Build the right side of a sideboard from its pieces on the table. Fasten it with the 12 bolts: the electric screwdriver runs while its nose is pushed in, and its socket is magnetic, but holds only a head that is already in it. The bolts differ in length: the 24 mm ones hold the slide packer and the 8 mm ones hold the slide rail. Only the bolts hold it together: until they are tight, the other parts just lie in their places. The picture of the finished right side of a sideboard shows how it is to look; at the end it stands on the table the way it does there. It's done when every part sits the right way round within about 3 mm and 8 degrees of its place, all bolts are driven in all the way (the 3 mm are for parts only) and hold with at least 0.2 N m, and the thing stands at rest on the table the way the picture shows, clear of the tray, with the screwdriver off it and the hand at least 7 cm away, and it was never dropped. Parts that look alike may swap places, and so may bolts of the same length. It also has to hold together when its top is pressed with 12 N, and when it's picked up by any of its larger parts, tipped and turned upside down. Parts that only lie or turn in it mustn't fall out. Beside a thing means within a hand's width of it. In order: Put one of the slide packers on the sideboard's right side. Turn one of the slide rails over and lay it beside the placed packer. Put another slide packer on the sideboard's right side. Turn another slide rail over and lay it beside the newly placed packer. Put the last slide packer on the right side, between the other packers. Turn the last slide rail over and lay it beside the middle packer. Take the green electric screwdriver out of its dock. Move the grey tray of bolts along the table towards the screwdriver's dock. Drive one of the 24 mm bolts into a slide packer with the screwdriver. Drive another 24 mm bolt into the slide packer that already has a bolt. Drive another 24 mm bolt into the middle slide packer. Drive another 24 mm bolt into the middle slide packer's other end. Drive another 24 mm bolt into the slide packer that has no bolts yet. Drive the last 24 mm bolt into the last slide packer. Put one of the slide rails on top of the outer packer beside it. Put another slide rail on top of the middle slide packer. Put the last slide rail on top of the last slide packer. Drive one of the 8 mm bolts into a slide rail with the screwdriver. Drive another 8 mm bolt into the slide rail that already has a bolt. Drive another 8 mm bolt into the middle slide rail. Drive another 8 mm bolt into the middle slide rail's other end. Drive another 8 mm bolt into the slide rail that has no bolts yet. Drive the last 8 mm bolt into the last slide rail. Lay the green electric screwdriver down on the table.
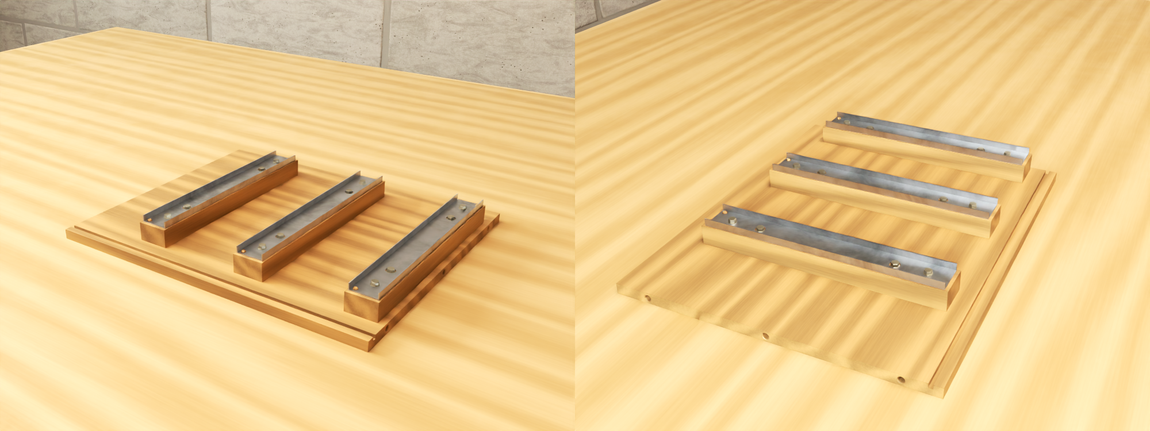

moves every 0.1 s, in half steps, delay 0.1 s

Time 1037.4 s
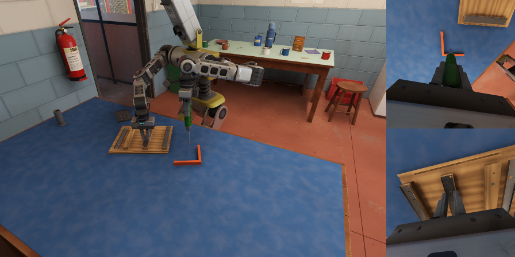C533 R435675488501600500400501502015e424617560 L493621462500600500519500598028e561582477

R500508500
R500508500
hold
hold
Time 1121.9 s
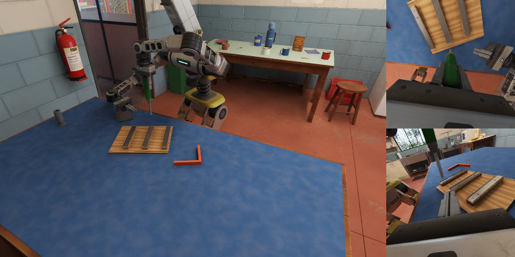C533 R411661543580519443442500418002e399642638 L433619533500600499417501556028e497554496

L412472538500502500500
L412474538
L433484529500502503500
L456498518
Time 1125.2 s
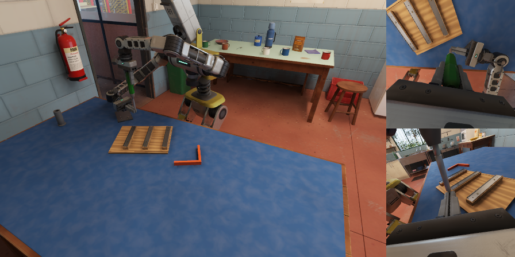C533 R411661543580519443442500419002e399642639 L410617544501600499423501564028e476561515

L500502497502538501500
L500502500500540500500
L499504502500538500500
L500504500500538500500
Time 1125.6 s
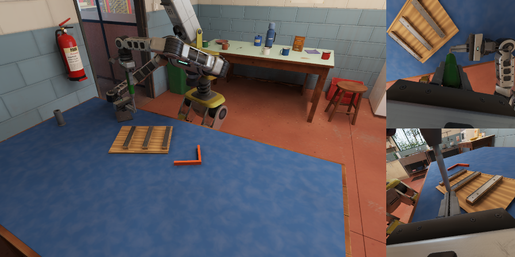C533 R410661543580519443442500419001e399641639 L410617543500600499445501583028e476562514

L500502500500538500500
L500502500500538500500
L500502500500540500500
L500504500500540500500
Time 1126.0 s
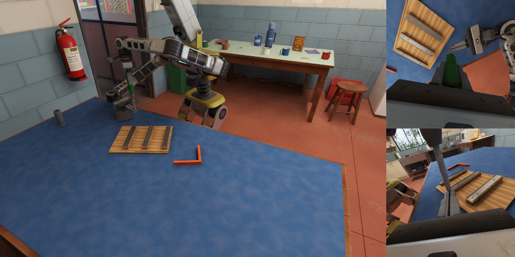C533 R411661543580519443442500419002e399641639 L410617543500600499470501596028e475563513

L500504500500538500500
L500502500501538498500
L500502500501538498500
L502504501500538500500
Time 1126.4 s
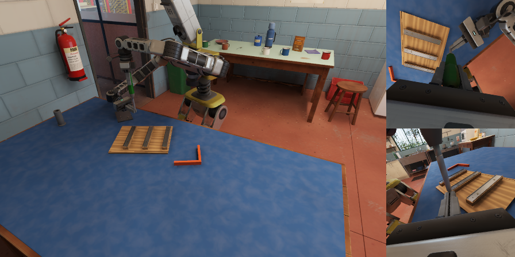C533 R411661543580519443442500419002e399642639 L410617543500600499499501600028e475565512

L502504501500536500500
L500502500500524500500
L500502500e500496503
hold
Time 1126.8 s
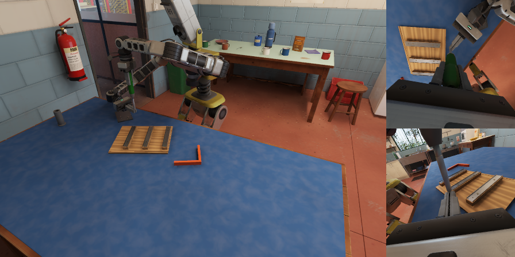C533 R411661543580519443442500419001e399642639 L410617543500600499520501598028e475566512

hold
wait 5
L501502498
L503502497
L503500500500488500500
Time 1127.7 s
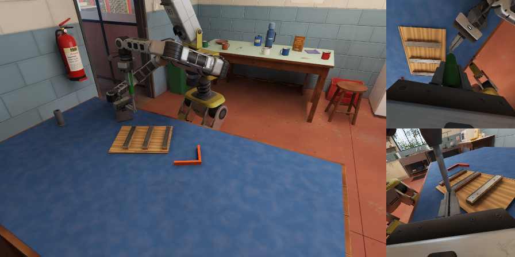C533 R411661543580519443442500419002e399642639 L410617543500600499520501598028e475565512

L503500505498474499500
L499502507500468497500
L493502502501466498500
L495502496500466500500
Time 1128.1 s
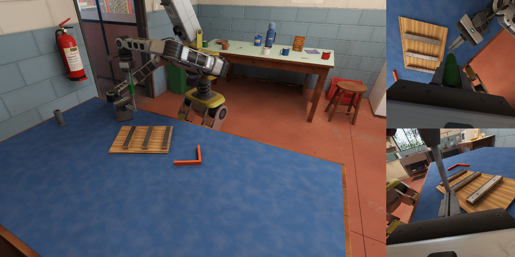C533 R411661543580519443442500419002e399642639 L410617544501600499501501600028e475565513

L502502494500466500500
L505502497500466500500
R500498500 L504502501500466500500
L502502504498468499500
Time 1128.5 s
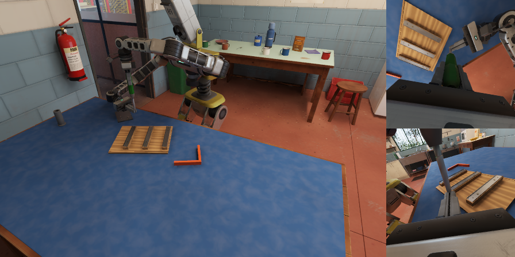C533 R411661543580519443442500419002e399642639 L410617543500600500475500597028e476564513

L497500503500468500500
L497502500501466498500
L500502500501466498500
L503502500500468500500
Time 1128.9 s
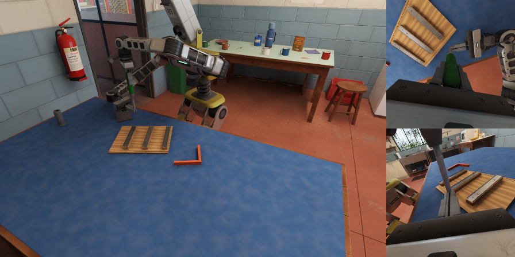C533 R411661543580519443442500419002e399642639 L410617543500600499452501587028e475563514

L503502500500468500500
L500502500501466498500
L500502500501466498500
L502502501500466500500
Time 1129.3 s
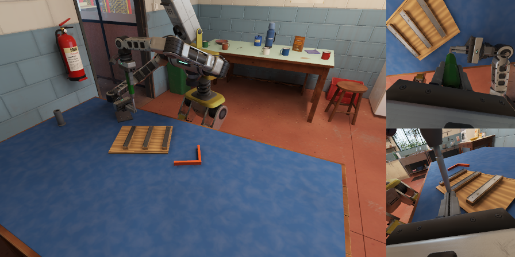C533 R411661543580519443442500419002e399642639 L410617543500600499431501572028e476562514

L502500501500468500500
L500500500501480498500
L500500500501492498500
hold
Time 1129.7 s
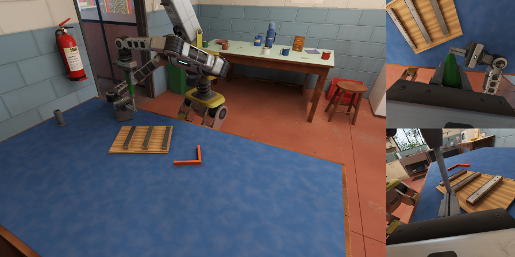C533 R411661543580519443442500419002e399642639 L410617543500600499419501558028e476561515

hold
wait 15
R500500500500500500514
R500500500500500500510
hold
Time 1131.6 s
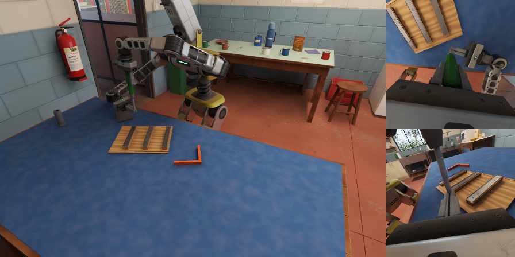C533 R411661543580519443442500419010e399642639 L410617543500600499418501558028e476561515

hold
R493498505
R477494517
R465498525501494511500
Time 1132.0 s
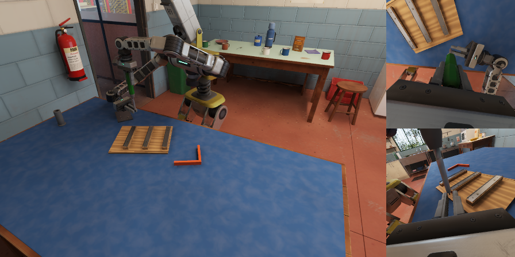C533 R410661543580519443442500419012e399641639 L410617543501600500418501558028e476561515

R462510526503482534500
R466520521504474551500 L506500492
R470524519503472558500 L519502474
R472526518505472559503 L536506455
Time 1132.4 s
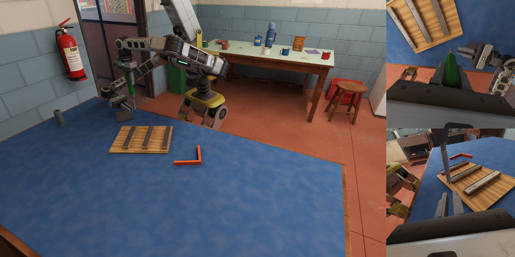C533 R402662548580537452453490413012e394636637 L411618543501600500418501558028e476561514

R470524517506470561500 L552510436
R467524517505470559495 L562512424e563486433
R466524515505470559500 L566512420
R463522516505472559500 L566512420
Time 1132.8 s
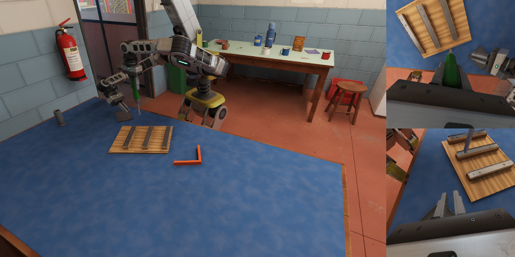C533 R396668552563572470481477404009e390630635 L421620530500600500418500558028e487559501

R463520516505472559500 L564514418
R464518514505472559500 L564514418
R463516513505470559500 L563512420
R460516513505470559500 L563510423
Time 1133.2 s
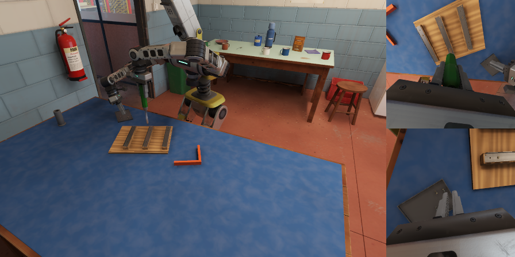C533 R388673555530594484513479403009e388625635 L435623512500600500418500558028e503559488

R461514512503472558500 L565512421
R465512510503474552500 L565514421e577514471
R472508508503480542500 L566514420
R480504504502488528500 L559512427
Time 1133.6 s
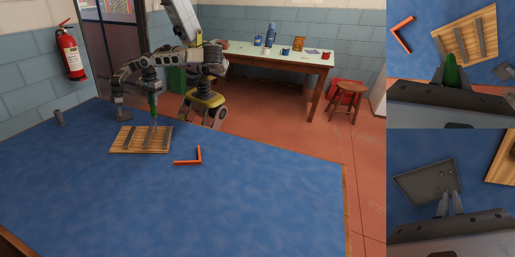C533 R380676558491599489540493409009e388623636 L450627494500600500418500558028e520563480

L545510444
L527506465
L510500485
L503498497
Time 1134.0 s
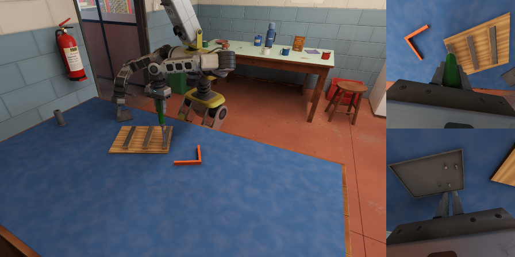C533 R377676558479597489545500411009e388623637 L460629482501600500419501558028e531567477

hold
hold
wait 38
R500502500 L500500500
R500510500500496500500 L500506500499500502500
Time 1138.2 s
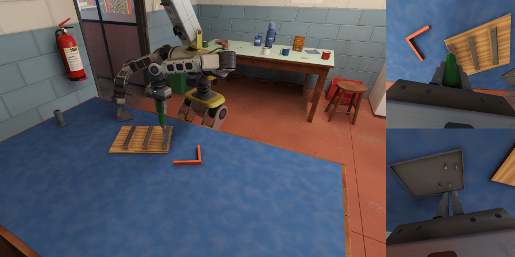C533 R377676558479597489545499411009e388623637 L460629481501600500418501558028e532567476

R502520501500494500500 L499514502
R502522501500494500500 L500518500
R500520500 L500518500
R500514500499498502500 L500512500
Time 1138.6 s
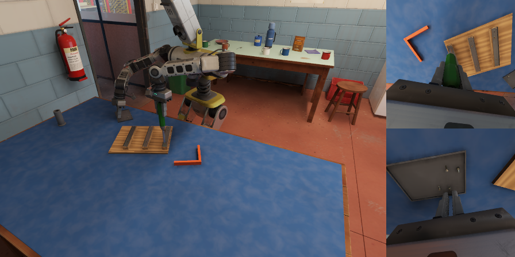C533 R377680558479597488548499413009e388624637 L460633481500600499418501558028e531568476

R500510500 L500508500
R500506500500500500500 L502504501
R500504500 L502502501
R500502500 L502500501
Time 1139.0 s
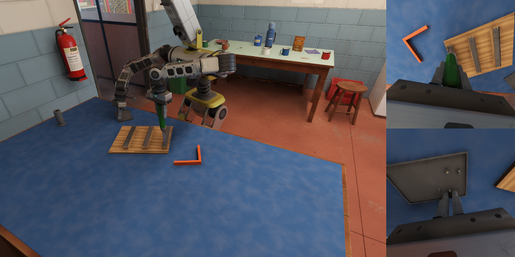C533 R377682558479597487549499413009e389625637 L460635481500600499419501558028e531569476

R500502500 L503500503
L499498502
L496498502501500498500
L497498497
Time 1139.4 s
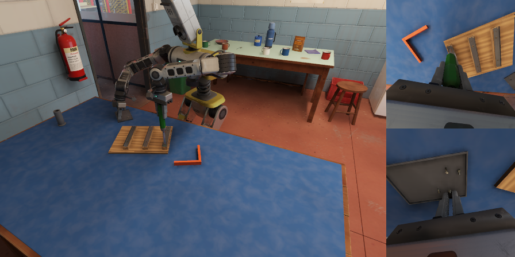C533 R377683558479597488549499413009e389625637 L460635482500600499418501558028e532569476

L501498496
L506498500
L506498505
L499498504e496492502
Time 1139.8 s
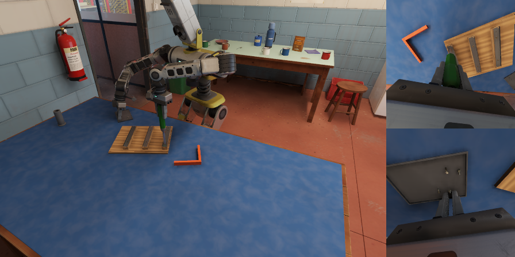C533 R377683558479597488549499413009e389625637 L460635481500600500418500558028e531569475

L493498502
L497500497
L502500494
L503500497
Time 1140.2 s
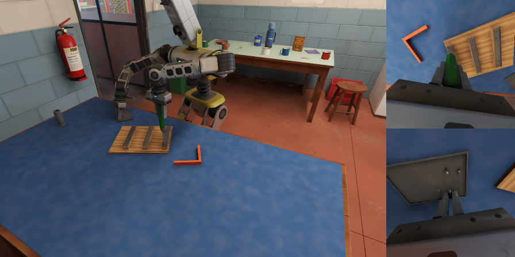C533 R377683558479597488549499413009e389625637 L460635481501600499419501558028e530568476

L500502503
L500504503
hold
hold
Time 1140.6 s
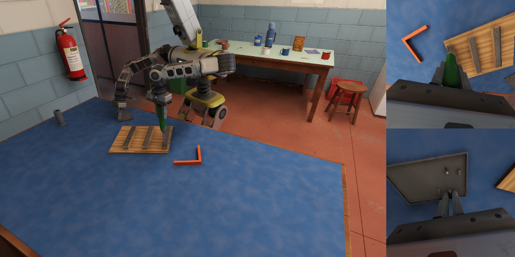C533 R377683558479597488549499413009e389625637 L460636481500600499419501558028e531569475

hold
hold
hold
hold
R500500500500500500503
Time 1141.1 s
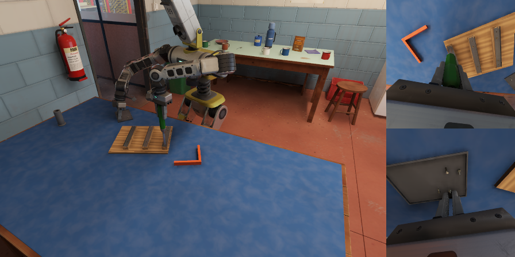C533 R377683558479597488549499413009e389625637 L460636481500600499419500558028e531569475

R500500500500500500503
R500500500500500500494
hold
hold
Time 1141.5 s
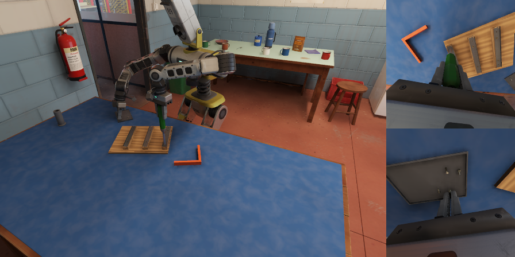C533 R377683558479597488549499413003e389625637 L460636481500600499419500558028e531569475

hold
R502500501503500497500
R504500501506500490500
R504500501510500482500
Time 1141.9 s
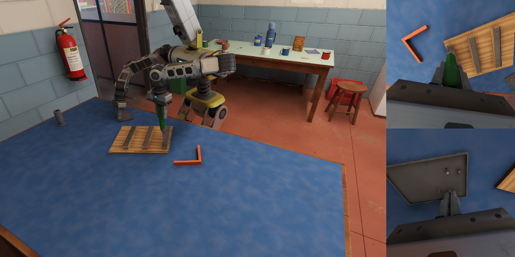C533 R377683559481598489549500413003e389625637 L460636481500600499419500558028e531569475

R503500500511500478500
R503502500511500478500
R503502503510500482500
R502502501508500488500
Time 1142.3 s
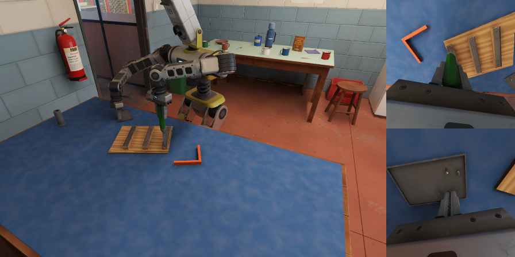C533 R378683559497600497549499413003e388625633 L460636481500600499419500558028e531569475

R502504501
hold
hold
hold
R500502500500500500495
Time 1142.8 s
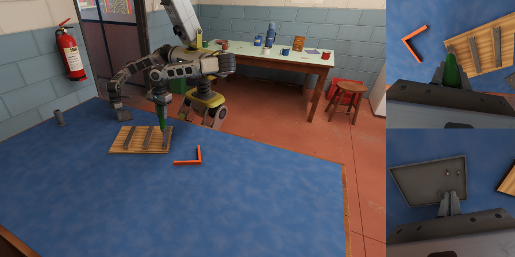C533 R378683559500600499549499413003e388625631 L460636481500600499419500558028e531569475

hold
hold
hold
hold
hold
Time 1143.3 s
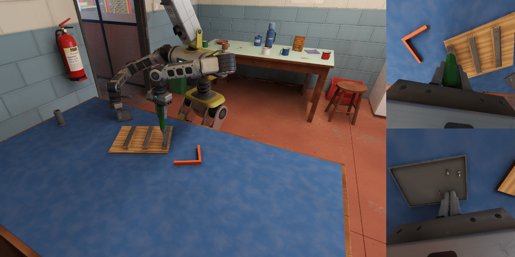C533 R378683559500600500549500413002e388625631 L460636481500600499419500558028e531569475

hold
hold
hold
hold
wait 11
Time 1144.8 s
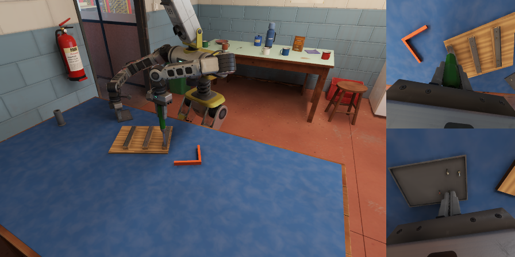C533 R378683559500600500549500413002e388625631 L460636481500600499419500558028e531569475

hold
R501492498 L500504500
R501474498 L500506500
R505458497499504492500 L500510500
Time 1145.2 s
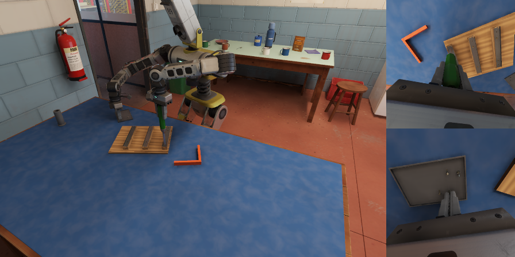C533 R379682559500600499549499413002e388625631 L460636481500600499419501558028e531569475

R519454493500514476500 L500510500
R532460488500524463500 L500512500
R541474483498530453500 L500512500
R545484481496534449500 L501512498
